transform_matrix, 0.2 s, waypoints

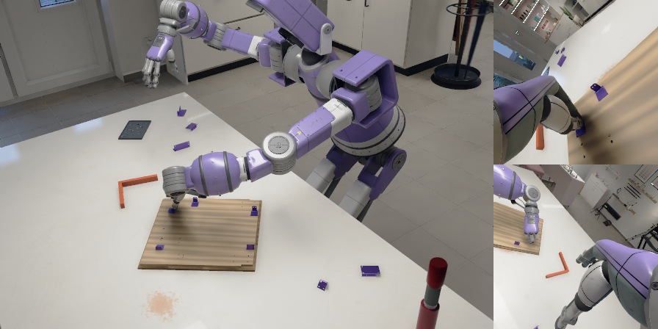R 472 -328 316, 0 0 -100, 91 42 0, 96, tips 15 -12 123, 21 106 124, 4 106 125, -13 107 122. L 615 -41 32, 18 -25 -95, 54 83 -12, 0, tips 14 -41 124, 16 -53 126, 6 -44 66, -10 -42 59. Base. Camera 1055 1163 983, -42 -72 -55, -84 54 -6
right matrix: -0.423 0.906 -0.001 0.472 0.906 0.423 -0.003 -0.328 -0.002 -0.003 -1.000 0.316; gripper: 0.096; thumb: 0.015 -0.012 0.123; index: 0.021 0.106 0.124; middle: 0.004 0.106 0.125; ring: -0.013 0.107 0.122
left matrix: -0.821 0.541 0.183 0.615 0.493 0.833 -0.253 -0.041 -0.290 -0.117 -0.950 0.032; gripper: 0.000; thumb: 0.014 -0.041 0.124; index: 0.016 -0.053 0.126; middle: 0.006 -0.044 0.066; ring: -0.010 -0.042 0.059
base: 0.000 0.000 0.000

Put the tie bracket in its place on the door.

right matrix: -0.422 0.906 -0.002 0.472 0.906 0.422 -0.003 -0.328 -0.003 -0.003 -1.000 0.316
left matrix: -0.821 0.541 0.182 0.614 0.493 0.833 -0.252 -0.042 -0.288 -0.117 -0.951 0.031; thumb: 0.016 -0.048 0.123; index: 0.018 -0.045 0.123; middle: 0.006 -0.044 0.067
